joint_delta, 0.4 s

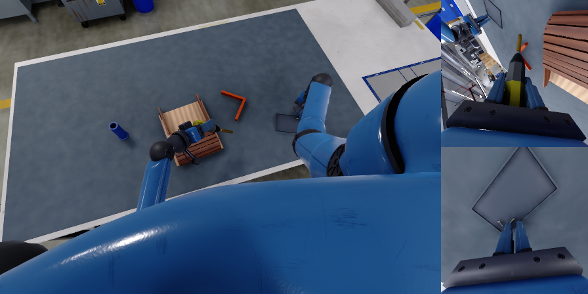R joints 39 25 58 0 -83 19, 465 -528 31, 0 0 -100, 85 53 0, 11. L joints -25 -11 111 37 -49 6, 450 -67 193, 50 -72 -48, 35 67 -66, 38. Torso joints 740. Base. Camera 85 -16 880, 35 -10 -93, -28 -96 0

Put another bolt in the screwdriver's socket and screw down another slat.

R491465540500495527500 L500499501501500500490 B500500500
